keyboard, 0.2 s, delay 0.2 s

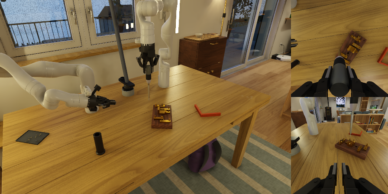R -214 522 907, 81 35 47, 51 0 -86, 10. L 5 352 973, 0 100 -2, 91 1 42, 31. Camera 687, -1 48 88, 100 3 0

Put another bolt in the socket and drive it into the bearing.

R> a32 f7 s10 k3 e2 j7 x1 L> d39 f16 w3 x31
